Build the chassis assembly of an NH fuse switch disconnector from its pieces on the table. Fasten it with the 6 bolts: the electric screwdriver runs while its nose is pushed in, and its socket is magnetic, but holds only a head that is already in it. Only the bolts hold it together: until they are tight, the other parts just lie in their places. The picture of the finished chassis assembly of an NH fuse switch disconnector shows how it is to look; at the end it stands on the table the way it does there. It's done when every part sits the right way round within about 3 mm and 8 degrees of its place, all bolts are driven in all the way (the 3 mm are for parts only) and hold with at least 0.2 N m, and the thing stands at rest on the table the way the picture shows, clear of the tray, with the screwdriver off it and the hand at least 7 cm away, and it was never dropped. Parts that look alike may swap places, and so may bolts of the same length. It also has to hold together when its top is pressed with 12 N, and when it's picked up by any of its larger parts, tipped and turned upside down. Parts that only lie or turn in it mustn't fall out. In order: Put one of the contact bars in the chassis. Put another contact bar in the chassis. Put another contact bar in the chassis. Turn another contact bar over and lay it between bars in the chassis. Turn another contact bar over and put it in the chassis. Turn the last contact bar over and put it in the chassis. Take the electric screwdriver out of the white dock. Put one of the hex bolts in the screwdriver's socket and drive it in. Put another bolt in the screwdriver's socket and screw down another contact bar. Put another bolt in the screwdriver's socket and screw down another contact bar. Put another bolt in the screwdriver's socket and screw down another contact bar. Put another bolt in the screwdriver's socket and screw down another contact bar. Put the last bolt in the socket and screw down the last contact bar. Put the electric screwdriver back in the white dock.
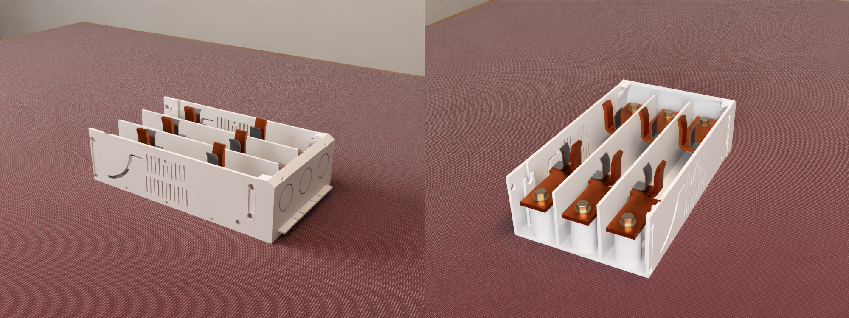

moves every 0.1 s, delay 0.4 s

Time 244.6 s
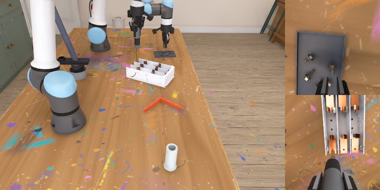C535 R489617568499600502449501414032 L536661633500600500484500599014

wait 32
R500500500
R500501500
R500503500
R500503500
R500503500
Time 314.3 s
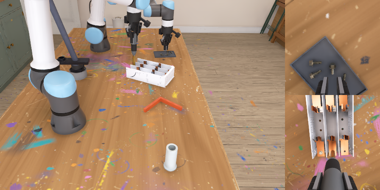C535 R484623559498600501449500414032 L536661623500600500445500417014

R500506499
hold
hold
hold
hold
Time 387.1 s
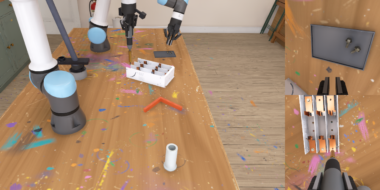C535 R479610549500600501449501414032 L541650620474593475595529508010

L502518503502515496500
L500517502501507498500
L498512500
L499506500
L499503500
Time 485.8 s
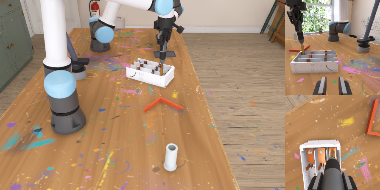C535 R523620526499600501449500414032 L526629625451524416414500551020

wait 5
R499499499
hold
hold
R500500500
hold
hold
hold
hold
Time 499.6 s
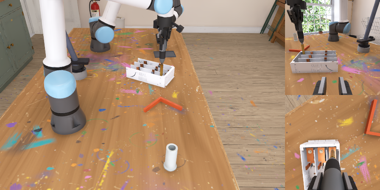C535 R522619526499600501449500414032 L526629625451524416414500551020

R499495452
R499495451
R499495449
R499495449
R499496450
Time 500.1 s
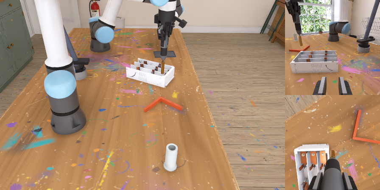C535 R523608510499600501449501414032 L526629625451523416414500551020

R499496449499500500500
R500496449
R500496450
R500495449
R500495449
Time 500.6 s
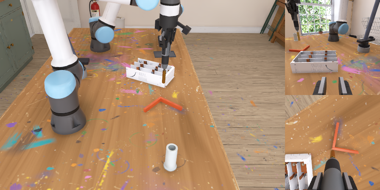C535 R522606485499600502449501414032 L526629625451523416414500551020

R500496448
R500496449
R500495450
R500495450
R500496449
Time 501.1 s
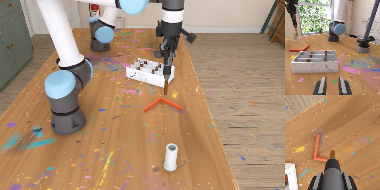C535 R522604454499600502449501414032 L526629625451523416414500551020

R500496449
R500496449
R501495448
R501495449
R501497450
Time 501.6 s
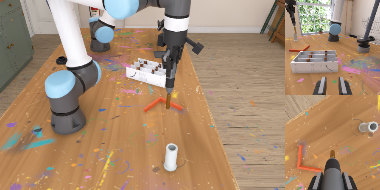C535 R522602427499600502449502414032 L526629625451524416414500551020

R500499454
R499501460
R500504470
R500506481
R500505491
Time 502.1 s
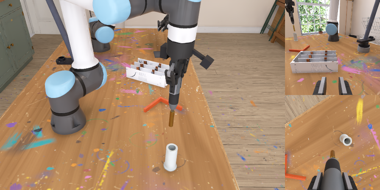C535 R522600399499600503449502414032 L526629625451524416414500551020

R500503497
hold
R500499500500500499500
hold
hold
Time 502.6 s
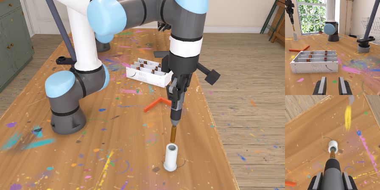C535 R522603384499600502449502414032 L526629625451524416414500551020

hold
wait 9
R500501500
R499503500
R499507500
R499511500
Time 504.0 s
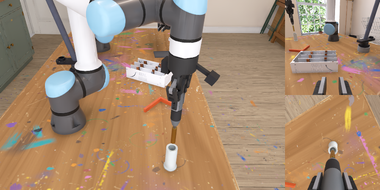C535 R522603384500600502449502414032 L526629625451524416414500551020

R499517500
R499520500
R500523501
R500527501
R500530500
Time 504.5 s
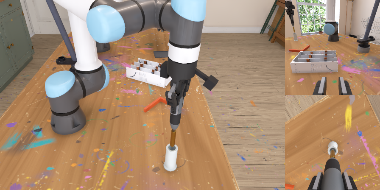C535 R522607384500600502449502414032 L526629625451524416414500551020

R500530500
R500525500
R500515500
R499508500
R500502500
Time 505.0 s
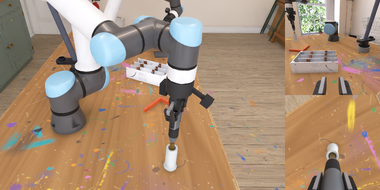C535 R522623384500600502449502414032 L526629625451524416414500551020

hold
hold
hold
hold
hold
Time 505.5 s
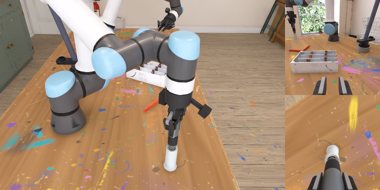C535 R522629384500600502449502414032 L526629625451524416414500551020

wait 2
R500501500
R500503500
R500505500
R500505500
R500504500
R500504500
R500498500
hold
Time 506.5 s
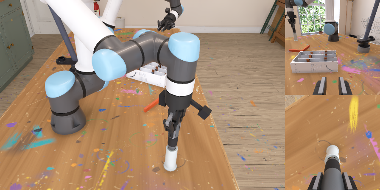C535 R522630384500600502449502414032 L526629625451524416414500551020

hold
hold
hold
hold
hold
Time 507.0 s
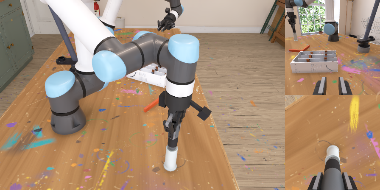C535 R522631385500600502449502414032 L526629625451524416414500551020

hold
hold
R500500499500500500524
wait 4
R499495500
R499488500
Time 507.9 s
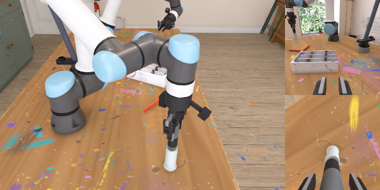C535 R522631384500600502449502414057 L526629625451524416414500551020

R500477500
R500469501
R501464500
R500466500
R500474500
R500484500
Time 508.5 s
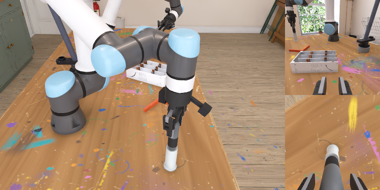C535 R522626384500600502449502414056 L526629625451524416414500551020

R500493500
hold
hold
hold
hold
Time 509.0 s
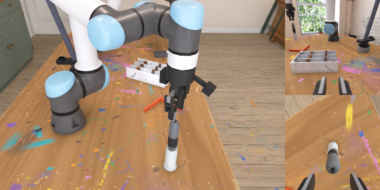C535 R522611385500600502449502414056 L526629625451524416414500551020

hold
hold
hold
hold
hold
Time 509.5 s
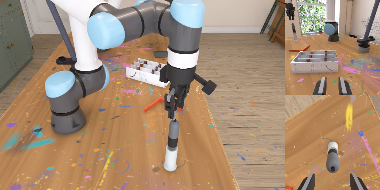C535 R522610384500600502449502414056 L526629625451524416414500551020

hold
hold
hold
hold
hold
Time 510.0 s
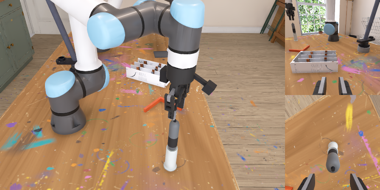C535 R522610384500600502449502414056 L526629625451524416414500551020

done
